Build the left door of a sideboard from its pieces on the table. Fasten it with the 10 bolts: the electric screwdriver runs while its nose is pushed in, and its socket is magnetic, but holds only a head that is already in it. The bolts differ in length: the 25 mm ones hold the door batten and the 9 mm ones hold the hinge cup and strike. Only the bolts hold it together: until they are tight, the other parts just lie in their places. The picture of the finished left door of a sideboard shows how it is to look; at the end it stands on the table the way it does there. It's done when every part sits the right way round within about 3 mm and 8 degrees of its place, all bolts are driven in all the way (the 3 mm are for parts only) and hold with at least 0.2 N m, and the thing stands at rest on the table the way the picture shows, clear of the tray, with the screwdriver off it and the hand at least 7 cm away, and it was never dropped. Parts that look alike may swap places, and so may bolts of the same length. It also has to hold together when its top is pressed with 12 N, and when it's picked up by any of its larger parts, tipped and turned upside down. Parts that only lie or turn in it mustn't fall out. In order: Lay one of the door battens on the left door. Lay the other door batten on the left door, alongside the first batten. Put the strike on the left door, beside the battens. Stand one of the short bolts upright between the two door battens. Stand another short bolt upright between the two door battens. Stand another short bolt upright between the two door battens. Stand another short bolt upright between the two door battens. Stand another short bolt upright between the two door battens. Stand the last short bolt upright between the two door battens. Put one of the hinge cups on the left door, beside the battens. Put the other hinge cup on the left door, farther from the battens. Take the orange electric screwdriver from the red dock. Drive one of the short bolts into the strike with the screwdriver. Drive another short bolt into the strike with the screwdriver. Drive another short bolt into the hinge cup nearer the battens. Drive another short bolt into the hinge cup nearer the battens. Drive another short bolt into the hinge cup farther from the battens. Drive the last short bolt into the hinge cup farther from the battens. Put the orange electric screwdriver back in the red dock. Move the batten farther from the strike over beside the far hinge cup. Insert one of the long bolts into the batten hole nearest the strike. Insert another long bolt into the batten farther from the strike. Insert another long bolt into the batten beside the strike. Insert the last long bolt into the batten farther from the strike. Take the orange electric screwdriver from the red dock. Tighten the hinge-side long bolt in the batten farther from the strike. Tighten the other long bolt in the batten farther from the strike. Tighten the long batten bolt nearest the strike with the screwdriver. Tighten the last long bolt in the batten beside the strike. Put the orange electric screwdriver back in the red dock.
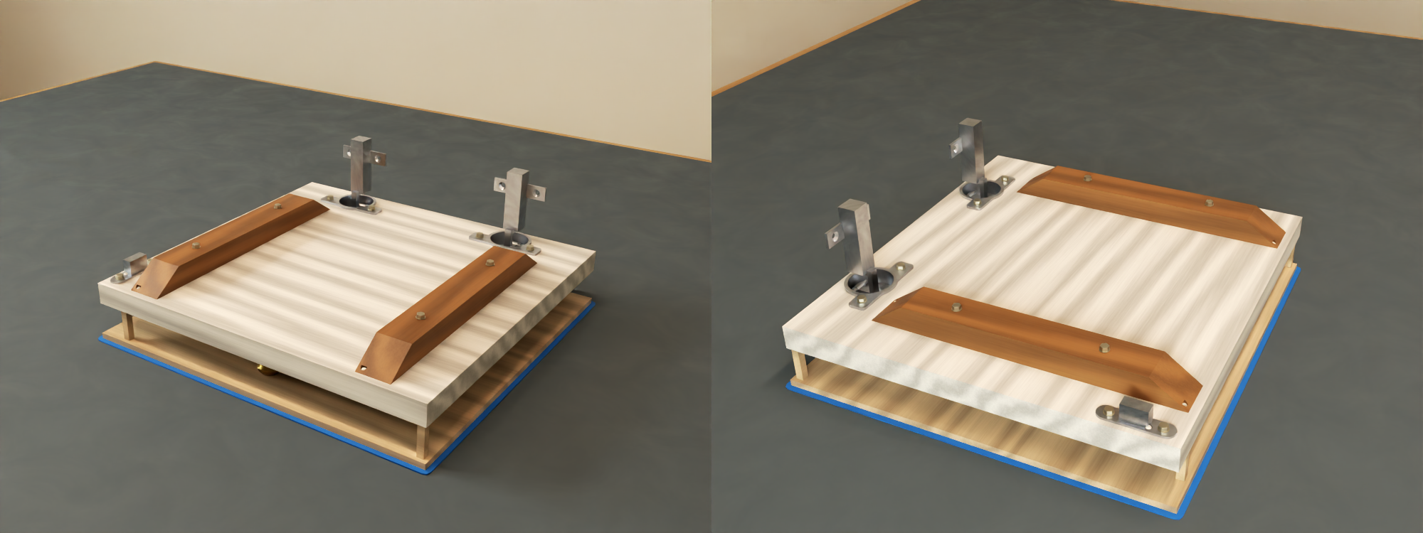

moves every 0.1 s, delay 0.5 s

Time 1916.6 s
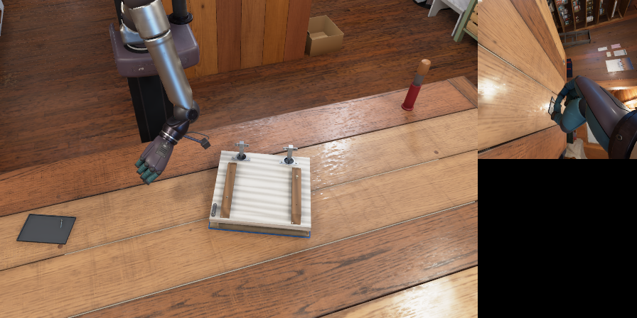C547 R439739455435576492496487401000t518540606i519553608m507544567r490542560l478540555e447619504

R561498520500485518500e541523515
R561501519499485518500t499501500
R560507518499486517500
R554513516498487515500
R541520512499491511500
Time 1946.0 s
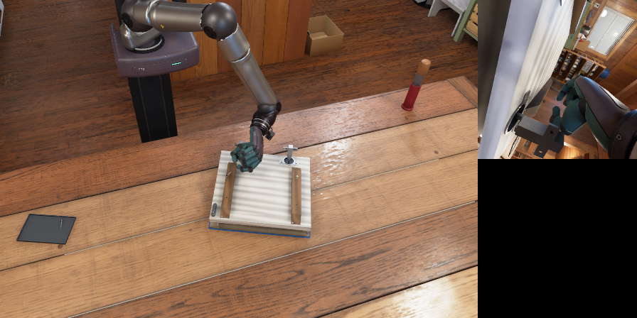C547 R500746473416531455547501412005t518533606i518562608m507544574r490540566l479539559e488648519

hold
hold
hold
hold
hold
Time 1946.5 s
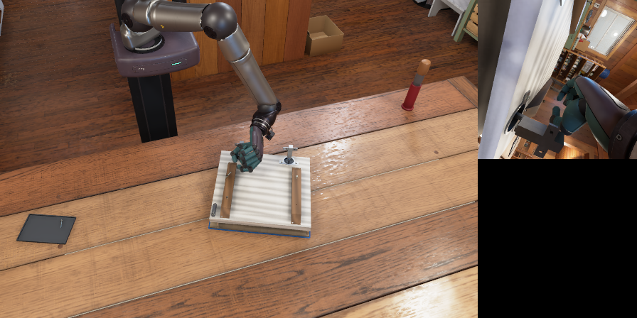C547 R500747473416531455547501412005t518533606i518562608m507544574r490540566l479539559e488648519

hold
hold
hold
hold
hold
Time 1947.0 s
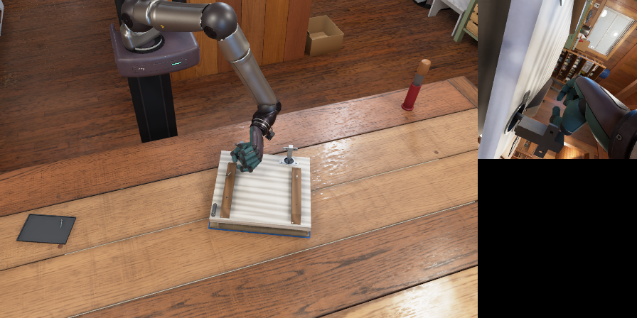C547 R500746473416531455547501412005t518533606i518562608m507544574r490540566l479539559e488648519

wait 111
R499496501
R499490501
R499486501501499498500
R498486499504498495500
R496489498508497491500
R495492497511496487500
R494495497513495485500
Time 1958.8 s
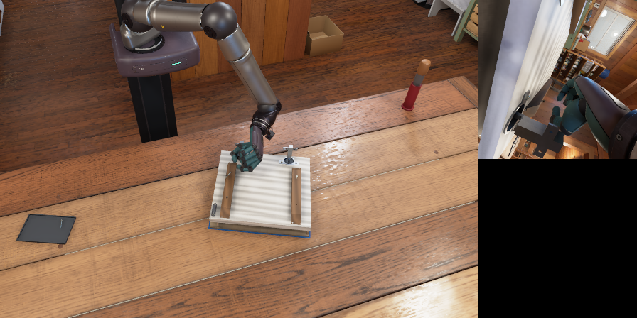C547 R500745473416532455547501412005t518533606i518562608m507544574r490540566l479539559e488647519

R494497497514494483500
R494498497514494483500
R494498497514494483500
R494499496514494483500
R494499496514494482500
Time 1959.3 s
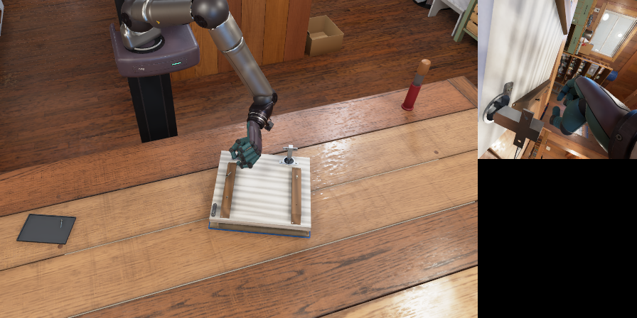C547 R499742472425550456553505415005t518533606i518562608m507544574r490540566l479539559e480636516

R493500496514494482500
R493500496514493482500
R493501496513493482500
R493501496513493482500
R493501496513493482500e454495485
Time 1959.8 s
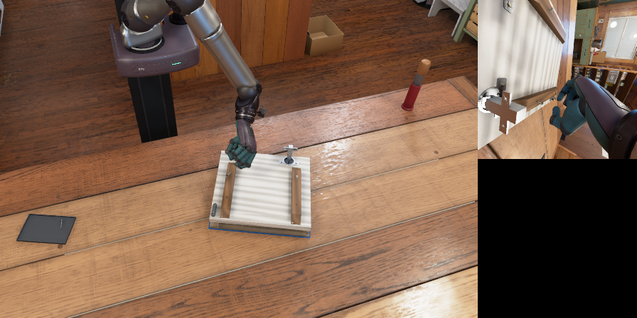C547 R498743471443573463561508422005t518533606i518562608m507544574r490540566l479539559e464624510

R492502496513492482500
R492502495512492482500
R492503495512491482500
R493504495512491483500
R493505496511491484500
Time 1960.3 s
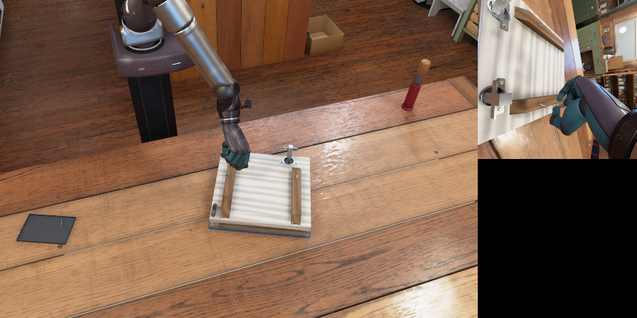C547 R496744469468591475571506430005t518533606i518562608m507544574r490540566l479539559e447618505

R494506496510492486500
R495508497507493489500
R497510498505495493500
R498512499
R499511500
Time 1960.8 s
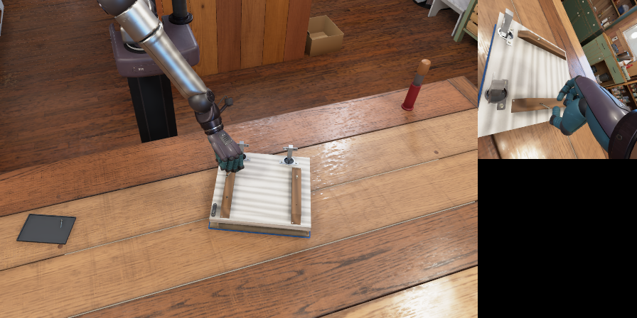C547 R494746468496600491581498442005t518533606i518562608m507544574r490540566l479539559e424623497

hold
R499503500
hold
hold
hold
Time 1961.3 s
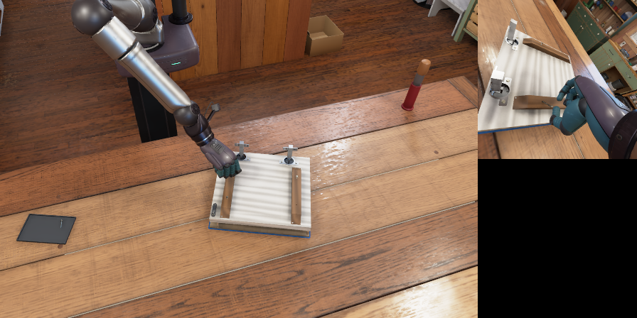C547 R494751467504600497584495446005t518533606i518562608m507544574r490540566l479539559e412632492

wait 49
R499500501
R500504501
R501509501
R501511500
R501510500
R501506500
R501503499
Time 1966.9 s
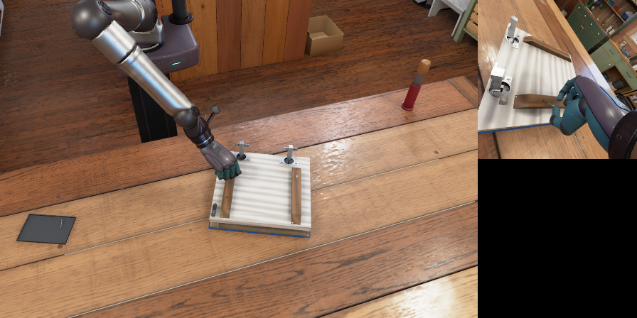C547 R494752467504600497584495446005t518533606i518562608m507544574r490540566l479539559e412634491

R501501499499498499500
R502500499500495499500
R502499499500491500500
R503498499500488500500
R503499500500486500500
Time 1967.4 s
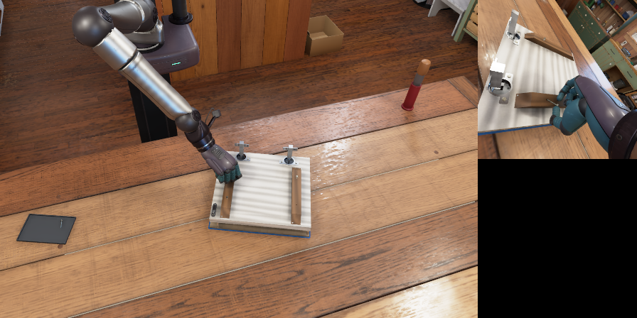C547 R494756467504600497584495446005t518533606i518562608m507544574r490540566l479539559e412637490

R503499500500485500500
R502499501500485500500
R503499500500485500500
R503499501500485500500
R503499501500485500500
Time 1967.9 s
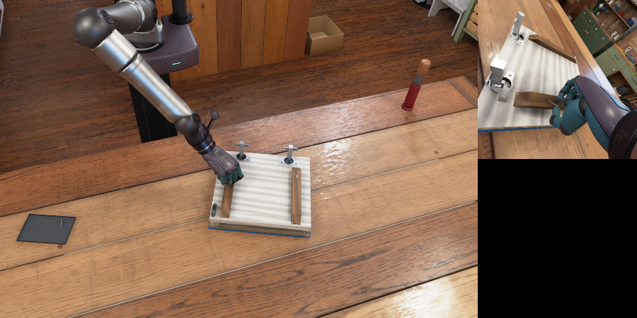C547 R496756466504600498590495458005t518533606i518562608m507544574r490540566l479539559e412638489

R502499501500487500500
R501499501500489500500
R499498500
R498497500500496499500t500501500
R497492499t500503499i500497499r500500499
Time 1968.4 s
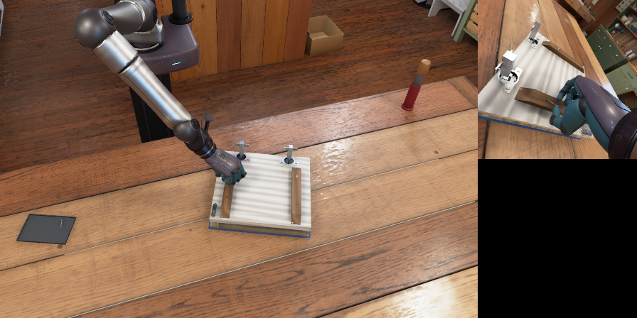C547 R497756466504600499597495477005t518533606i518562608m507544574r490540566l479539559e413638489

R497489498500498500500t501506497i501494497m500500497r500500497l500500498
R497490498t501509496i502492496l500500497
R498495499500499500500t500499501i500501501m500500501r500500501l500500501
Rl500500502
Rl500500502
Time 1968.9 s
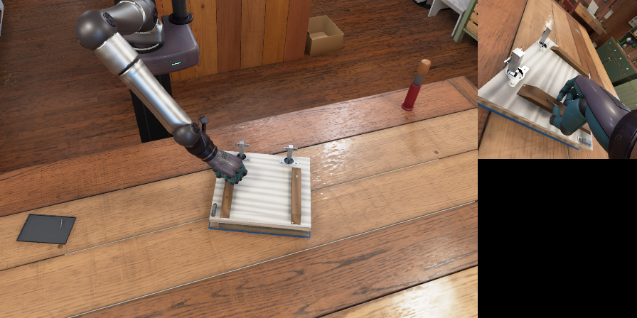C547 R497755466505600499599495489005t518533606i518562608m507544574r490540566l479539559e413639489

Rr500500501
Rt500499500
hold
hold
hold
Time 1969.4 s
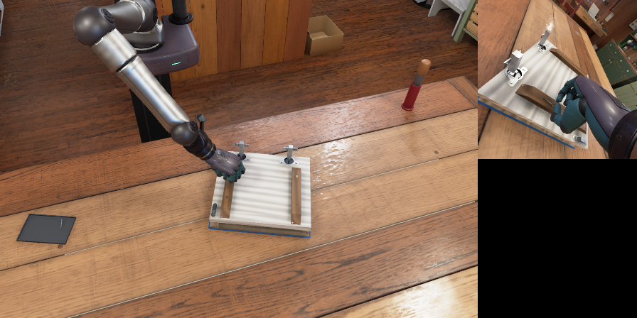C547 R496753465505600499599495491002t518535606i518560608m507544574r490540566l479539559e413637490

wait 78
R499497501
R499493501500502500500
R499490501500505500500
R499491501500509500500
R499494501500511500500
R499497501500511500500
R499502501500508500500
R499507501
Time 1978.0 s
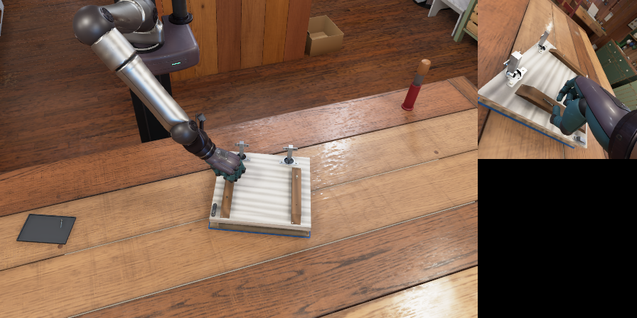C547 R496751465505600499599495487003t518534606i518560608m507544574r490540566l479539559e412635490

R499510501
R499507501
hold
hold
hold
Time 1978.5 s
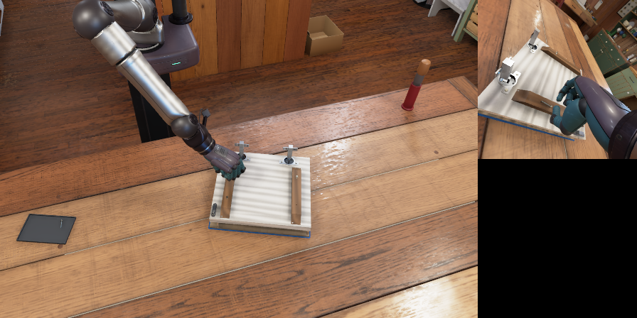C547 R496751465505600499597495475003t518534606i518560608m507544574r490540566l479539559e413634491

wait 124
R500500501
R501501504
R502504508499500500500
R501505510
R500506508
R500506504
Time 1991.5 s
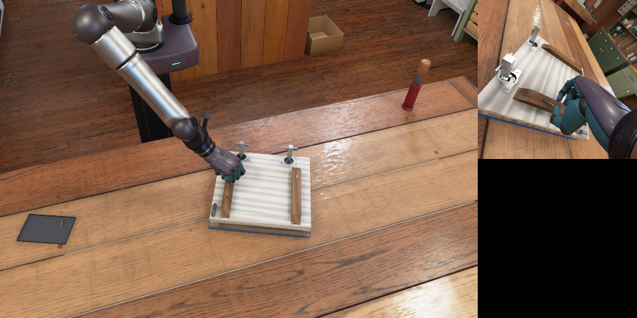C547 R496753465505600499597495475003t518534606i518560608m507544574r490540566l479539559e412636490

R500507502
R500505501
hold
hold
hold
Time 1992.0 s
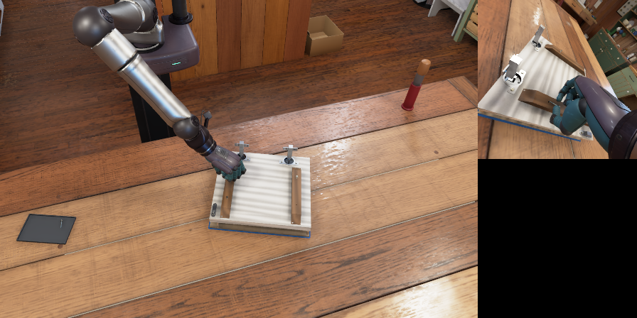C547 R497755468505600498597495475003t518534606i518560608m507544574r490540566l479539559e412638490

R499501501
Rt500499501
hold
Ri499501501
Ri499500500
Rt500502499i500498499m500500499r500500499
Rt501505498i501495498m500500497r500500497l500500498
Rl501500497
Rm500500497r500500497
Rt500502500i500498500m500500497r500500497l501501497
Rt500502500m500500497r500500497
Ri500498500m500500497r500500497l500500498
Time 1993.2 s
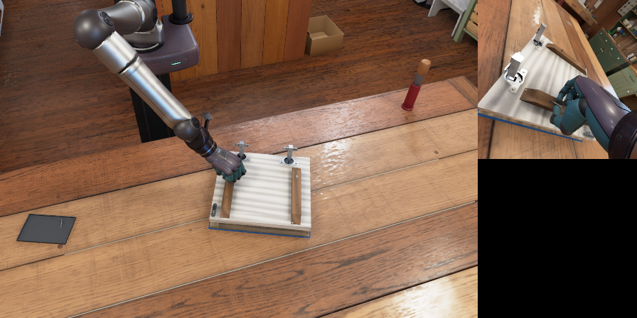C547 R497756468505600498597495476000t518536605i518558607m507544573r490540565l479539559e412639489

Rt500502500i500498500m500500497r500501497l500500498
Rt500503500m500500497l500500498
Ri501497499m500500497r500501497l500501498
Rt500503499m500500497r500501498
Rm500501498l500501499
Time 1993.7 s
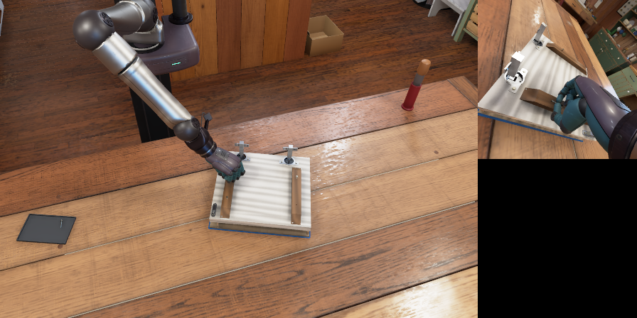C547 R497757468505600498597495476000t518540604i519554606m507544568r490540561l480540555e412639489

Rt500502499i500497499r500501499
Rt500501500i500498500m500500501r500501500
Rr500500501l500500501
Ri500498499m500499502
R499501500t500502499r500500502
